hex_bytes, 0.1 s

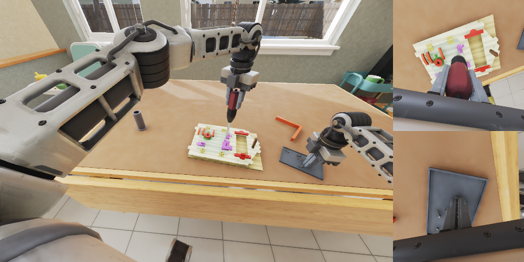R 442 443 299, 0 100 0, -18 0 -98, 2. L 141 256 442, 2 100 1, 71 -1 -70, 34. Base. Head 20 42. Camera 458, 0 67 74, 100 0 0

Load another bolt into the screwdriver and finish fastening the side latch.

800800800800800800FF1800800800800800800FEE800800800800800
